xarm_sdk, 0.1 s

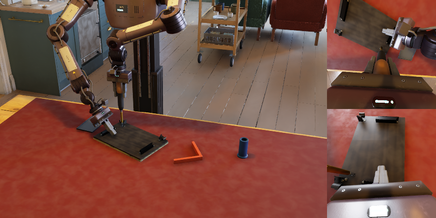R 441 15 31, 12 64 -76, 98 -17 1, 0. L 358 28 200, 2 0 -100, 0 -100 0, 34. Base. Camera 1922 746 1007, -85 -27 -46, -30 95 -1
right.set_servo_cartesian([441.2, 15.1, 30.5, 179.6, -40.6, 80.3])
right.set_gripper_position(0)
left.set_servo_cartesian([357.6, 27.7, 200.4, 179.8, -1.2, 0.1])
left.set_gripper_position(263)
base.move(0.0, 0.0, 0.0)

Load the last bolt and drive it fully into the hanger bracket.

right.set_servo_cartesian([440.7, 14.9, 25.9, 179.7, -40.2, 80.3])
left.set_servo_cartesian([358.0, 28.0, 189.8, 179.8, -1.2, 0.1])
left.set_gripper_position(1)
base.move(0.0, 0.2, 0.0)
